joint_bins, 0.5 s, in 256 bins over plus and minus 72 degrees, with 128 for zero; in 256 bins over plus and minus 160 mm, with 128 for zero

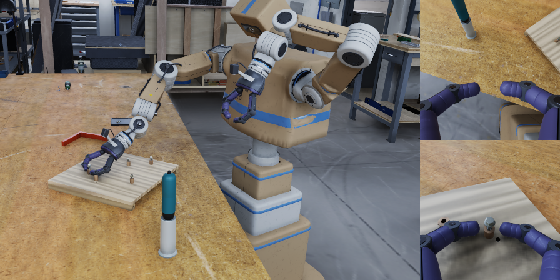R joints 89 -1 -125 51 -17 -28 -137, 705 -72 798, 86 15 -49, 17 -98 0, 23, tips 0 -20 130, 0 19 130. L joints 156 49 -116 121 -78 16 -111, 428 322 1057, 53 0 -85, 0 -100 0, 23, tips 0 20 130, 0 -19 131. Torso joints 381. Base. Camera 1138 1257 1440, -53 -77 -35, -83 55 5

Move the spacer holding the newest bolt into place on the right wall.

128 128 128 128 128 128 128 31 128 131 127 128 125 127 128 128 128 128 128 128 128 46 128 128 128 128 128 128 128 128 128 128
